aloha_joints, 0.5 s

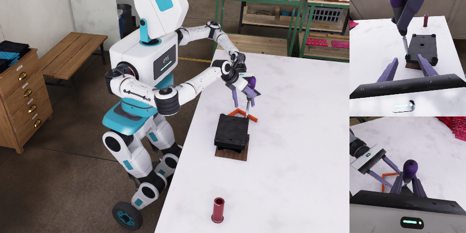R joints 100 20 -89 97 -98 51 -154, 530 111 1012, 38 59 -71, 84 -55 0, 29. L joints 62 73 -74 117 -76 29 -30, 498 153 911, 46 -72 -52, -84 -54 1, 70. Torso joints 300. Base. Camera 853 -1211 1883, -38 70 -61, 88 48 0
[1.084, 1.268, -1.283, 2.040, -1.327, 0.504, -0.523, 0.54, 1.738, 0.351, -1.554, 1.687, -1.718, 0.895, -2.687, 0.23, 0.300, 0.000, 0.000, 0.000]

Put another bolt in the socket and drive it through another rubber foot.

[1.006, 1.259, -1.189, 2.039, -1.354, 0.533, -0.508, 0.54, 1.701, 0.351, -1.514, 1.689, -1.746, 0.926, -2.692, 0.00, 0.300, 0.000, 0.000, 0.000]
